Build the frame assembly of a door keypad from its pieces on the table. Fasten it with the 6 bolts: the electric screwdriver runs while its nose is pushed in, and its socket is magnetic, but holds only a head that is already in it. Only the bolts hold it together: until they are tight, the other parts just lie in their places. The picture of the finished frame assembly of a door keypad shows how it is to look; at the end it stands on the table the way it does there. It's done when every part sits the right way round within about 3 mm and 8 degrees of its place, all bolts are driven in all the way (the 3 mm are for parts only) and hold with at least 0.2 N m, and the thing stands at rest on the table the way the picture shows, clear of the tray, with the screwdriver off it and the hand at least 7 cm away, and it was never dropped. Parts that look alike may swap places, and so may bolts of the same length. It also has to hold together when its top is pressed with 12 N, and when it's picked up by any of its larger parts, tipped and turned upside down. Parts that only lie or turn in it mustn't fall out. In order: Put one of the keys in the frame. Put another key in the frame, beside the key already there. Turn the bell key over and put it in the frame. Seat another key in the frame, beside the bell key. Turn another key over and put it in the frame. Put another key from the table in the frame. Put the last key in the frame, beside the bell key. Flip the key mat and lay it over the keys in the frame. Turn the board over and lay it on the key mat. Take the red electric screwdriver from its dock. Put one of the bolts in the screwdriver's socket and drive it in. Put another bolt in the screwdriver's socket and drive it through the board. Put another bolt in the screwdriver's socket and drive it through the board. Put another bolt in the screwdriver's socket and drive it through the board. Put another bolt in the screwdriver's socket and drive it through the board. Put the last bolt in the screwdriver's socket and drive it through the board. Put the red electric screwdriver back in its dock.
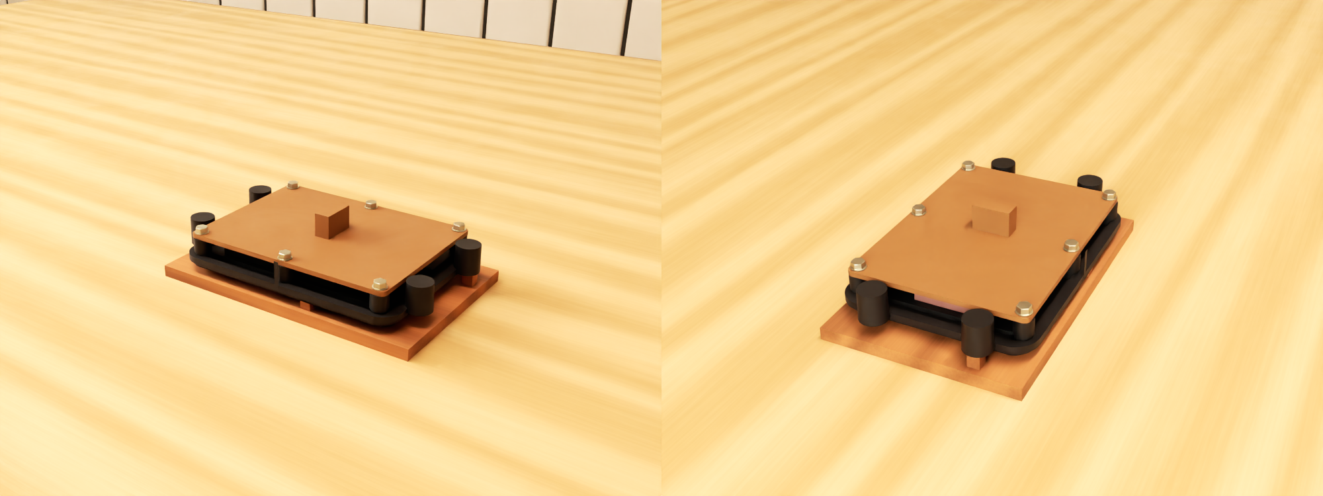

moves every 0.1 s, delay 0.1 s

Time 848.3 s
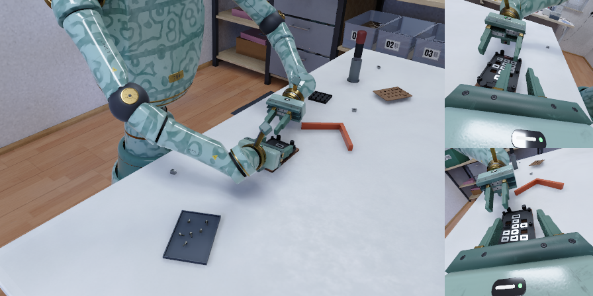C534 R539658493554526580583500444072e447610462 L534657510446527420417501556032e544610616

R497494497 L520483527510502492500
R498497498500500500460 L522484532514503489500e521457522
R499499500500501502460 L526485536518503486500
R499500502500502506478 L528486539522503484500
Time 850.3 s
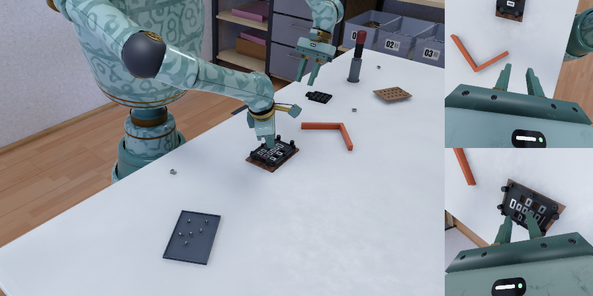C534 R535658498526590536496539408030e463576452 L564638550472591468425500567032e557571634

R497501505488521515500
R497501506488522514500
R498501505489520512500
R498500504489517510500
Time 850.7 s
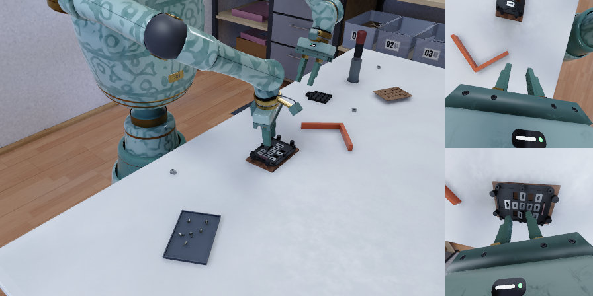C534 R534659500510599514456517412030e473570462 L564638550472591468425500567032e557571634

R498500503491513507500
R499500502494509504500
hold
hold
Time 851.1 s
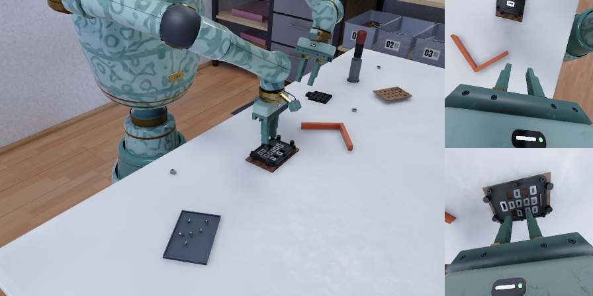C534 R534659501501600500438500422030e478569470 L564638550472591468425500567032e557571634

R499499500500500500500
hold
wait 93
R500500501500500500480
R500500500499500498500
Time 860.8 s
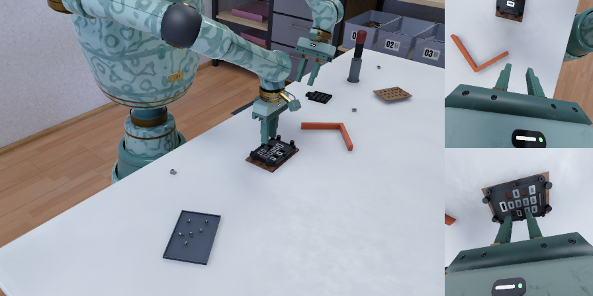C534 R534659501500600499437500422030e478568471 L564638550472591468425500567032e557571634

R500500500497500496500
R500500499494500493500
R500501498491500490500
R500501498489500487500e499496497
